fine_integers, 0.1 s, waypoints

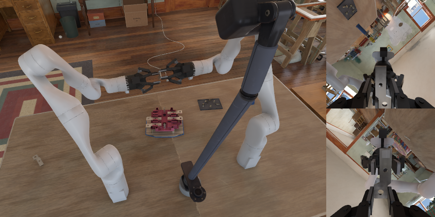R 421 11 364, -2 100 0, -71 -2 -71, 23. L 446 54 327, 0 -100 0, 71 0 71, 34. Camera -408 223 989, 68 -17 -71, -25 -97 -1
42134,1123,36412,-14928,6007,6280,2324,44610,5372,32748,14808,6162,-6140,3401

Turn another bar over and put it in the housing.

42134,-193,36186,-14921,6005,6271,1840,44619,7059,32606,14831,6156,-6213,3397
